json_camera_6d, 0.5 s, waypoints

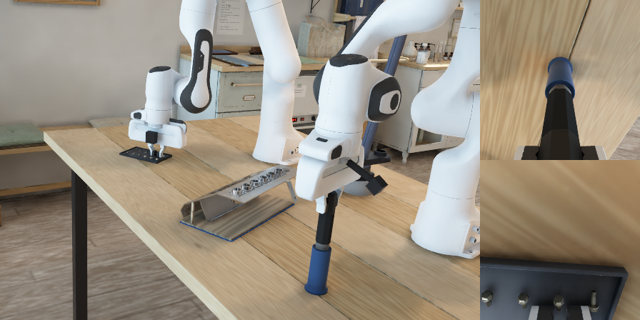R -278 -24 1860, -8 95 30, 94 18 -30, 9. L 172 85 1085, -8 95 31, -62 20 -76, 28. Camera 595, 8 -95 -31
{"right": {"position": [-0.278, -0.024, 1.860], "rotation": [0.341, -0.258, 0.904, 0.936, 0.180, -0.302], "gripper": 0.009}, "left": {"position": [0.172, 0.085, 1.085], "rotation": [0.778, 0.257, -0.574, -0.623, 0.196, -0.757], "gripper": 0.028}}

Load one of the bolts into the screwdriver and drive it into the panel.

{"right": {"position": [-0.278, -0.024, 1.860], "rotation": [0.341, -0.258, 0.904, 0.936, 0.180, -0.302], "gripper": 0.000}, "left": {"position": [0.172, 0.085, 1.086], "rotation": [0.777, 0.258, -0.574, -0.624, 0.197, -0.756], "gripper": 0.000}}
